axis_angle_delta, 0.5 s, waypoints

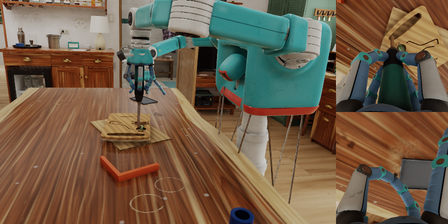R 411 -424 826, -1 0 -100, -14 -99 0, 0, tips 0 -6 111, 91 0 113, 0 6 111, -90 0 114. L 462 66 973, 1 0 -100, 100 4 1, 24, tips 0 19 122, 17 0 122, 0 -19 123, -21 0 123. Base. Camera 477 953 1166, -12 -95 -30, -99 12 5

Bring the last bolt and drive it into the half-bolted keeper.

right position: 1.6 7.5 0.6; rotation: 0.02 -0.05 -1.00 11.0; thumb: 0.0 0.1 -0.1; index: 0.1 0.0 -0.1; middle: 0.0 -0.2 -0.2; ring: 0.1 0.0 0.0
left position: 2.7 9.1 0.8; rotation: 0.93 0.34 0.13 0.2; gripper: 0.9; thumb: -0.2 -2.8 -1.9; index: -3.3 0.1 -2.5; middle: -0.7 3.8 -2.9; ring: 4.0 0.1 -3.2
base: 0.0 0.0 0.0
